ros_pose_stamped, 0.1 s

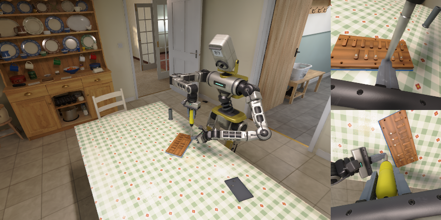R 404 28 280, 1 0 -100, 35 -94 0, 32. L 397 38 89, 26 -82 -51, -95 -31 1, 0. Base. Camera 1137 885 936, -46 -76 -47, -84 54 -5
right_pose: {position: {x: 0.4039, y: 0.0282, z: 0.2800}, orientation: {x: -0.984, y: -0.176, z: -0.006, w: 0.001}}
right_gripper: {position: 0.0322}
left_pose: {position: {x: 0.3965, y: 0.0385, z: 0.0893}, orientation: {x: 0.705, y: -0.509, z: 0.398, w: 0.294}}
left_gripper: {position: 0.0000}
base: {forward: 0.0000, left: 0.0000, turn_left: 0.000}

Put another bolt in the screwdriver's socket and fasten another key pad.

right_pose: {position: {x: 0.4038, y: 0.0283, z: 0.2807}, orientation: {x: -0.984, y: -0.176, z: -0.007, w: 0.002}}
right_gripper: {position: 0.0000}
left_pose: {position: {x: 0.3962, y: 0.0383, z: 0.0896}, orientation: {x: 0.704, y: -0.509, z: 0.398, w: 0.294}}
left_gripper: {position: 0.0001}
base: {forward: -0.0001, left: 0.0000, turn_left: 0.000}
